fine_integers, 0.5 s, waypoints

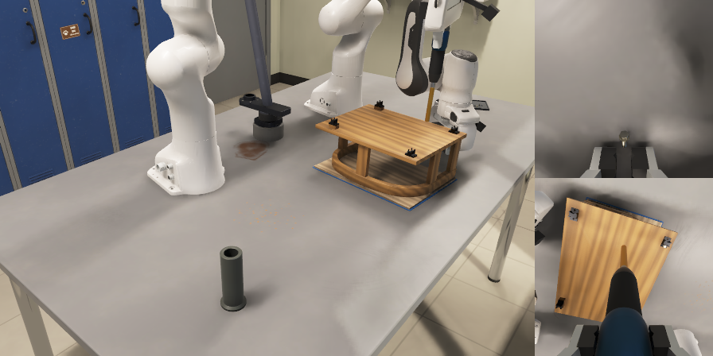R 520 -12 382, 1 0 -100, 18 -98 1, 34. L 493 243 17, 0 0 -100, 78 -63 0, 10. Camera 939 -1093 620, -58 67 -47, 76 65 0
52017,-1158,38213,31232,2839,200,3433,49290,24293,1707,-28337,-13504,38,1000

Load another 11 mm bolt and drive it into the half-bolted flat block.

50636,5647,39060,31269,2891,222,26,49291,24290,1145,-28352,-13464,20,1000
